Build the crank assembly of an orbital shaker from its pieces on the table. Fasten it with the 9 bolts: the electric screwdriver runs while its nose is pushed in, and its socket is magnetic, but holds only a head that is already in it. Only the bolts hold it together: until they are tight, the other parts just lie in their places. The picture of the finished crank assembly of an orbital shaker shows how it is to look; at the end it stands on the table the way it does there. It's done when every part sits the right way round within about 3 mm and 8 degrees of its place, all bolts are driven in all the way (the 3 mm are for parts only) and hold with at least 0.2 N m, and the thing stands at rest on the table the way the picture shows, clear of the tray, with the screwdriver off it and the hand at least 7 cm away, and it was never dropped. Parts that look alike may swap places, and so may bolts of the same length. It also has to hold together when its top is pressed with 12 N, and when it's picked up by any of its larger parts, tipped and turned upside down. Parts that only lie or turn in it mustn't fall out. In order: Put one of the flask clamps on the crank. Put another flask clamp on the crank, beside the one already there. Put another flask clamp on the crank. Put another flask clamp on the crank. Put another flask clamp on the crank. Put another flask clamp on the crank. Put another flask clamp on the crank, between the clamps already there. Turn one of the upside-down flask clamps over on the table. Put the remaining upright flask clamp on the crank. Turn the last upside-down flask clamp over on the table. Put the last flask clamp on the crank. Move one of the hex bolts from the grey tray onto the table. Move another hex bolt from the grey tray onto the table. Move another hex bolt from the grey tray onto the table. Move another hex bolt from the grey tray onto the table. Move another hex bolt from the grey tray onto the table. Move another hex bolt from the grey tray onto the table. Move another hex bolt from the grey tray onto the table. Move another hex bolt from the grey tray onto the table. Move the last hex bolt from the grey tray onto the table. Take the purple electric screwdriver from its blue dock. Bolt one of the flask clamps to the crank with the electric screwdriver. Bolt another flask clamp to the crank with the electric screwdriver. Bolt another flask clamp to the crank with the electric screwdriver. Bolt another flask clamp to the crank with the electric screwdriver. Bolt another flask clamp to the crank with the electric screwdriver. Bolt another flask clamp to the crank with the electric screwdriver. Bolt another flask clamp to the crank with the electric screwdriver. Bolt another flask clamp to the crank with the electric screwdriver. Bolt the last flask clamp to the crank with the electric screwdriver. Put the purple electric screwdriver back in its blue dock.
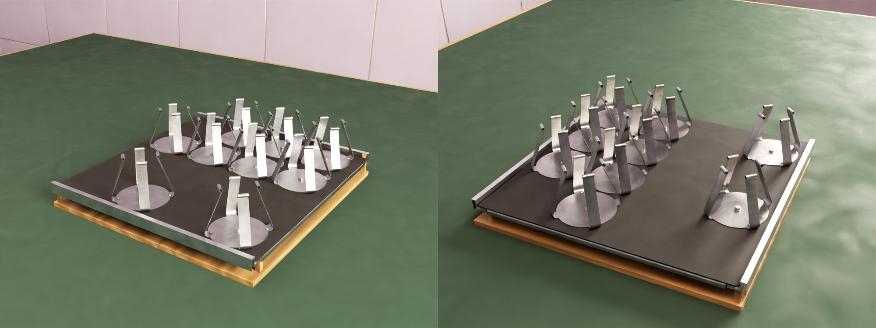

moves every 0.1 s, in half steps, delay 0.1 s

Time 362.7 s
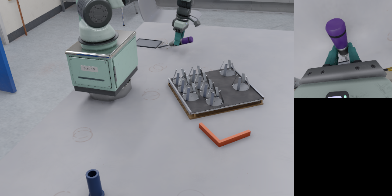C532 R531694693482598502456494410033e522583632

R514442495487498467500
R512448495490498471500
R508462497492498481500
R504478498495500488500
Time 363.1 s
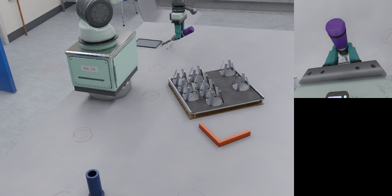C532 R533683692504600495457497410033e513569638

R502488500
hold
hold
hold
